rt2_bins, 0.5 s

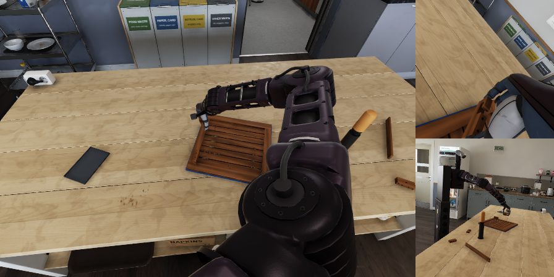R 469 -483 861, 0 1 -100, 89 -46 -1, 39, tips 13 4 104, 12 73 105, 5 38 53, -9 36 47, -18 35 42. Base. Head -51 50. Camera 99 -63 1427, 41 -50 -77, -77 -63 0

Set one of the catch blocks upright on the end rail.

0 126 89 123 129 129 57 180 128 128 128 128 128 128 128 128 128 128 128 128 128 128 128 128 128 128 128 128
